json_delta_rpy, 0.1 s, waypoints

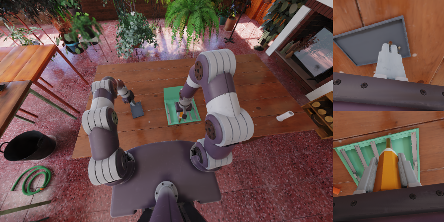R 363 -156 907, 1 0 -100, 0 100 0, 34. L 557 206 806, -6 -20 -98, 97 -26 0, 2. Base. Camera 10 -8 1590, 49 -6 -87, -12 -99 0

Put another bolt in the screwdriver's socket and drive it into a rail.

{"right": {"position": {"x": -0.3, "y": -0.9, "z": -2.5}, "rotation": {"roll": 0.5, "pitch": -0.1, "yaw": 0.0}, "grip": 0.27}, "left": {"position": {"x": -0.1, "y": 0.0, "z": 0.1}, "rotation": {"roll": 0.7, "pitch": 0.1, "yaw": 0.3}, "grip": 0.00}, "base": {"forward": -0.4, "left": 0.4, "turn_left": 0.0}}
